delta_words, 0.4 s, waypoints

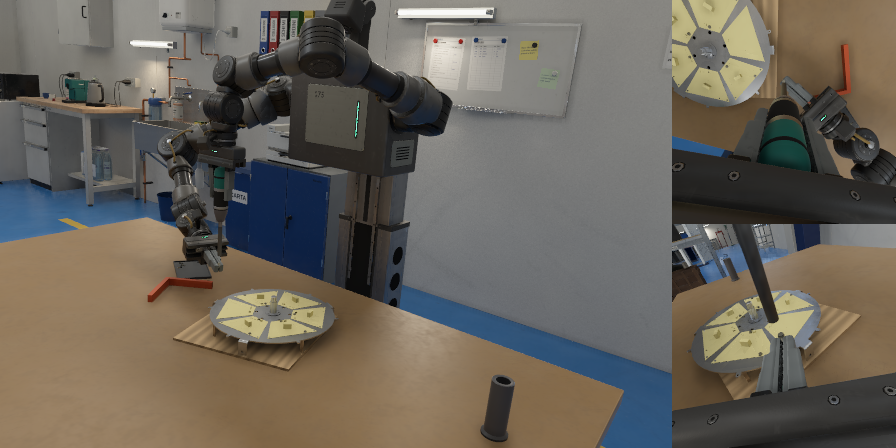R -267 492 1306, 51 24 -83, -85 0 -53, 2. L -260 301 1298, -1 100 0, -85 -1 52, 36. Base. Camera 1353, 2 26 96, 100 -7 0

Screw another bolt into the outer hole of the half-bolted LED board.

R right 1 up 17 away 3 close 1 L up 1 ccw 18 close 36 B500500500
